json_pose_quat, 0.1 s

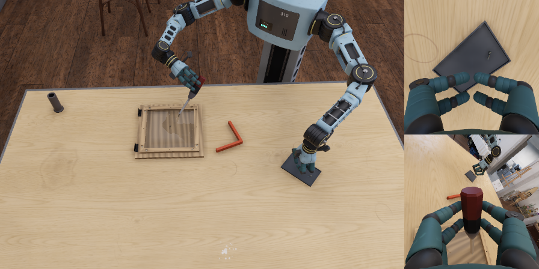R 539 -145 963, 6 92 -40, 72 24 66, 25, tips 18 -20 131, 19 21 130, -19 21 130, -19 -20 130. L 546 398 805, 0 0 -100, 72 70 0, 5, tips 19 11 109, 19 -10 109, -19 -11 109, -19 11 109. Base. Camera 1363 443 1995, -49 -33 -81, -57 82 1
{"right": {"position": [0.539, -0.145, 0.963], "rotation": [0.192, -0.340, -0.763, -0.515], "gripper": 0.025, "thumb": [0.018, -0.020, 0.131], "index": [0.019, 0.021, 0.130], "middle": [-0.019, 0.021, 0.130], "ring": [-0.019, -0.020, 0.130]}, "left": {"position": [0.546, 0.398, 0.805], "rotation": [0.001, 0.390, 0.921, -0.002], "gripper": 0.005, "thumb": [0.019, 0.011, 0.109], "index": [0.019, -0.010, 0.109], "middle": [-0.019, -0.011, 0.109], "ring": [-0.019, 0.011, 0.109]}, "base": [0.000, 0.000, 0.000]}

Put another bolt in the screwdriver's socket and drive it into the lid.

{"right": {"position": [0.538, -0.148, 0.969], "rotation": [0.268, -0.391, -0.721, -0.505], "gripper": 0.010, "thumb": [0.019, 0.005, 0.119], "index": [0.018, -0.017, 0.109], "middle": [-0.020, -0.016, 0.108], "ring": [-0.020, 0.018, 0.108]}, "left": {"position": [0.548, 0.414, 0.802], "rotation": [0.002, 0.459, 0.888, -0.001]}}
